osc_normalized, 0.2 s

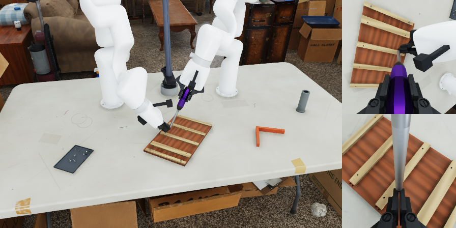R 433 -101 77, 0 61 -79, 100 0 0, 2. L 434 -9 235, 0 -38 -92, -36 -86 36, 27. Camera 1471 -266 861, -81 15 -56, 18 98 0

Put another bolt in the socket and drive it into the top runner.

[0.000, 0.000, -0.006, 0.000, 0.000, 0.000, 0.87, 0.000, 0.000, 0.000, 0.000, 0.000, 0.000, 0.97]
